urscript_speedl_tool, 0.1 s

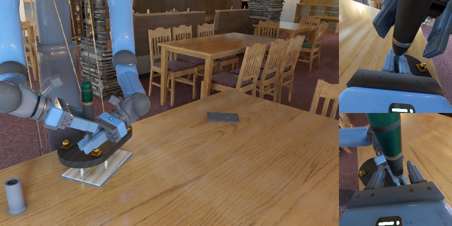R -215 361 794, 77 46 43, 46 5 -88, 62. L -229 435 781, -63 34 -70, -76 -7 65, 14. Base. Camera 573, 1 38 92, 100 -3 0

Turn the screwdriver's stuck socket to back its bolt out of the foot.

speedl(in_tool([0.000, 0.000, 0.000, 0.00, 0.00, 0.00]), a=5) # right
rq_move(88) # right
speedl(in_tool([0.000, -0.011, -0.001, 0.32, 0.04, -0.13]), a=5) # left
rq_move(255) # left
set_base([0.000, 0.000, 0.00])
